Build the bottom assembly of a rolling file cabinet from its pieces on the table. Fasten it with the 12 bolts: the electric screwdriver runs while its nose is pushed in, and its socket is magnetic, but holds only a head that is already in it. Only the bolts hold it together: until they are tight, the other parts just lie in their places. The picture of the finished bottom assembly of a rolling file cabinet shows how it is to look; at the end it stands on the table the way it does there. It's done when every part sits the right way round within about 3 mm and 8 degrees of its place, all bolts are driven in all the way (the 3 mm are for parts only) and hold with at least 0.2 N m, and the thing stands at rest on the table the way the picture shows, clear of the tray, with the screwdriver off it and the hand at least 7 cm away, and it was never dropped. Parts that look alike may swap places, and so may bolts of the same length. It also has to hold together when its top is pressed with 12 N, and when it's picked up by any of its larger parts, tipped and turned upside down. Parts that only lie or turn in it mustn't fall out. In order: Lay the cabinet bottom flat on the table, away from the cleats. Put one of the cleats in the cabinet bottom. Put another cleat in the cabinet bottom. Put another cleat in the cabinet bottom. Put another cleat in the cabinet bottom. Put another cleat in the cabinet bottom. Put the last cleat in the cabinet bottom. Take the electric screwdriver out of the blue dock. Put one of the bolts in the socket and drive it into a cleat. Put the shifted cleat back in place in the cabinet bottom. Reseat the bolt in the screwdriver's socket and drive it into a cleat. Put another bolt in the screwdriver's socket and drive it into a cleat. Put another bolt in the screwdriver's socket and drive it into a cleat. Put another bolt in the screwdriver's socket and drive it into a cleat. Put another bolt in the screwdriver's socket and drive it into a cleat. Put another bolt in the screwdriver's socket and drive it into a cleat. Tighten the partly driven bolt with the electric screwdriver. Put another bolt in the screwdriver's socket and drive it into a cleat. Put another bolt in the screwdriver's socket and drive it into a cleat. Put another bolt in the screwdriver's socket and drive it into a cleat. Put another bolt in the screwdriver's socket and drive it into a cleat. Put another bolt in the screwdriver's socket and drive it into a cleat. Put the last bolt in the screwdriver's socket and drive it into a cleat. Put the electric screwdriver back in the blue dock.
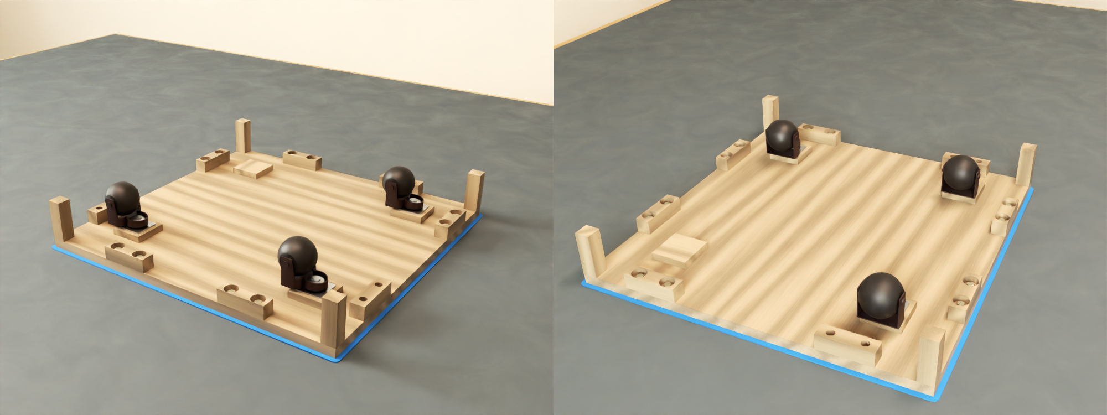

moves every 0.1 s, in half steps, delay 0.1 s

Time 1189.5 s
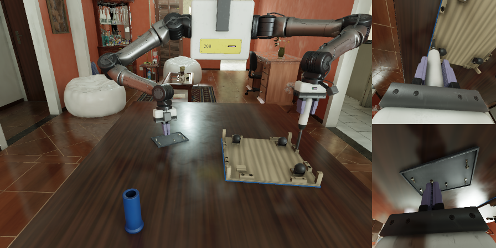C523 R481608480509598482593498536002e412542529 L617573452497600498400497501030e675499502

hold
hold
hold
hold
L500500500
L500502500
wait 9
L499502502
hold
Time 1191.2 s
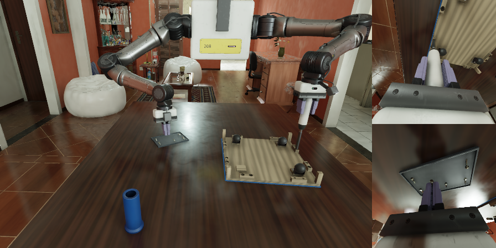C523 R481608480509598482593498536002e412542529 L617573452497600499400497501030e675499502

L499500502
hold
hold
hold
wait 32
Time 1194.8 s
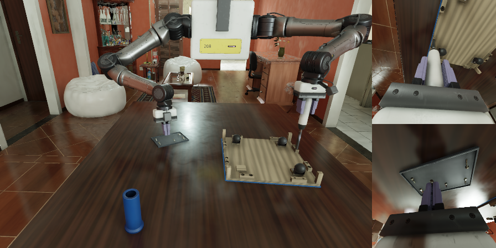C523 R481608480509598482593498536002e412542529 L617573453497600498400498501030e675499502

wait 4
L500502500
L500504500
L500508500
L500510500
L500510500
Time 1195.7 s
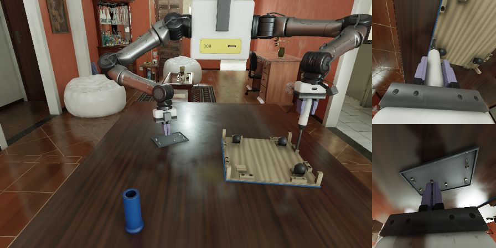C523 R481608480509598482593498536002e412542529 L617573452497600498400497501030e675499502

hold
L499508502
hold
hold
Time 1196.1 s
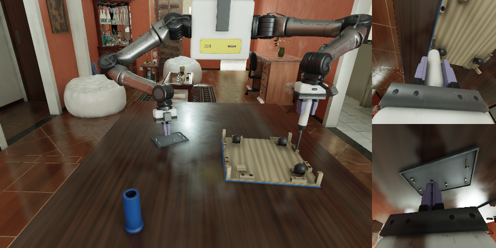C523 R481608480509598482593498536002e412542529 L617573452497600499400497501030e675499502

hold
hold
L500508500
hold
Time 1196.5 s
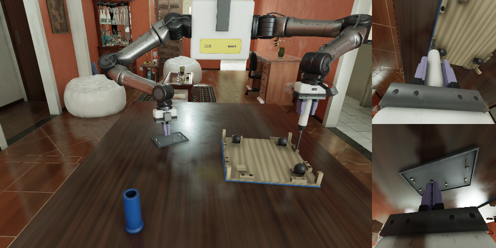C523 R481608480509598482593498536002e412542529 L617574452497600499400497501030e675500502

hold
L499508502
hold
hold
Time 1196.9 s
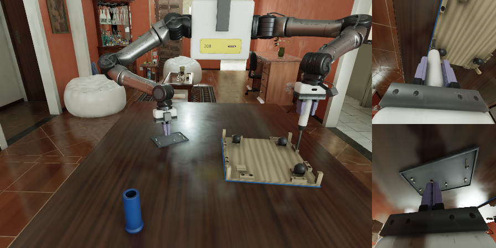C523 R481608480509598482593498536002e412542529 L617574452497600499400497501030e675500502

hold
hold
hold
hold
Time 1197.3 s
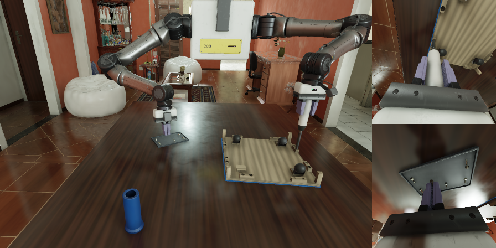C523 R481608480509598482593498536002e412542529 L617574452497600499400497501030e675500502

hold
L501508503
hold
hold
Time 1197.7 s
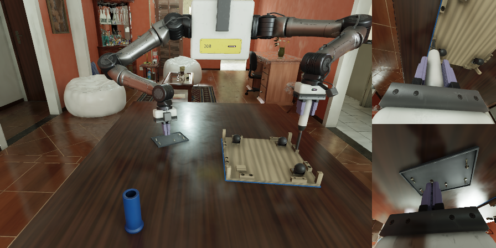C523 R481608480509598482593498536002e412542529 L617574452497600499400497501030e675500502

hold
hold
hold
hold
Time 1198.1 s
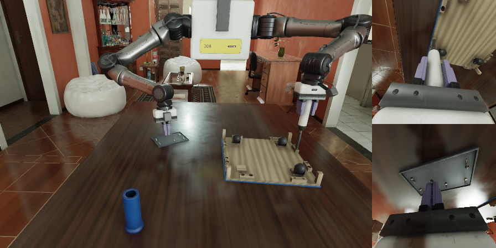C523 R481608480509598482593498536002e412542529 L617574452497600498400497501030e675500502

hold
hold
hold
hold
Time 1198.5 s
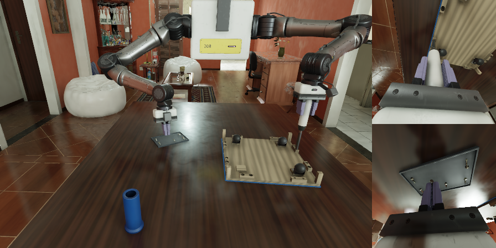C523 R481608480509598482593498536002e412542529 L617574452497600498400497501030e675500502

hold
R501496498506506502500
R507492492512516502500 L500508500
R512486483522530503500
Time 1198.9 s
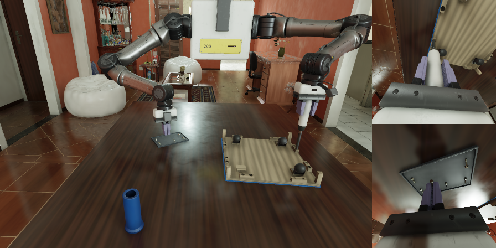C523 R481608480508598484594498533002e412543529 L617574452497600498400497501030e675500502

R515480475530542504500
R516476472535550504500
R518480472537554502500
R519484475538554500500
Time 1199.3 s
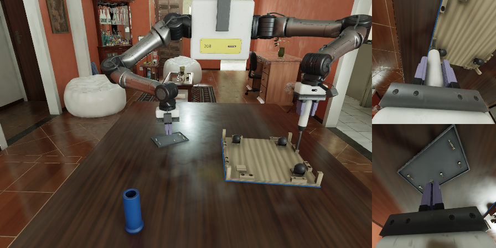C523 R485604475504600504600496503002e418545521 L617574452497600499400497501030e675500502

R521486476537552496500
R523488476535552491500
R524490474534554488500 L499508502
R524490474533554484500
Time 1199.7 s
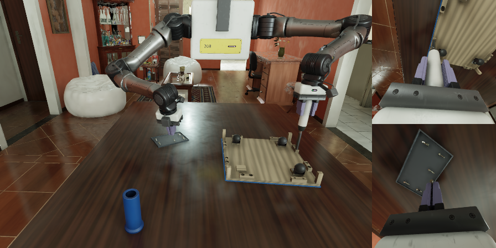C523 R490600469514595527593496464002e426548513 L617574452497600499400497501030e675500502

R525490477532552481500
R524490481529552478500
R525492481527552476500
R525492481524552472500
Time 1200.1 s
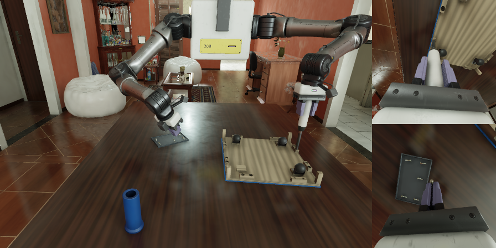C523 R496598464539584537573496432002e430551512 L617575452497600499400497501030e675500502

R527492482522554472500
R527492482519554469500 L499508502
R527492482516554467500
R528494480512554466500e507536547
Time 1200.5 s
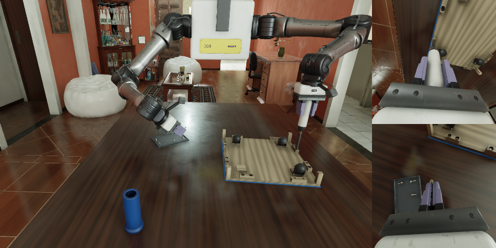C523 R501596459568567528541497409002e431556516 L617575452497600499400498501030e675500502

R531498479510554465500
R532500479507552462500
R530500481502552463500
R522500484500546468500
